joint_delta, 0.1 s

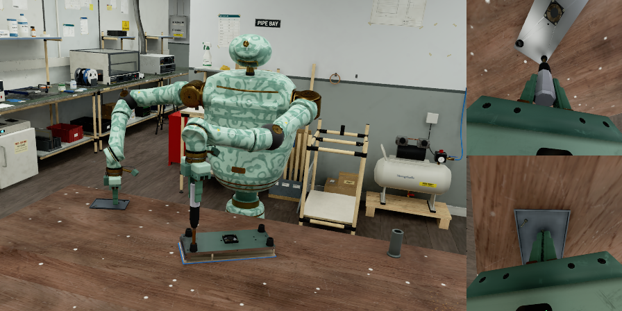R joints -1 84 -35 103 86 -59 96, 289 -494 779, 1 0 -100, 85 53 1, 2. L joints 79 -10 -55 44 96 -127 51, 574 -20 991, 0 1 -100, 63 78 0, 29. Torso joints 351. Base. Camera 1757 454 1515, -92 -27 -29, -30 95 5

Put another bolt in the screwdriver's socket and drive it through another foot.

R499537504530528503509498 L503503502509509489510490 B500500500
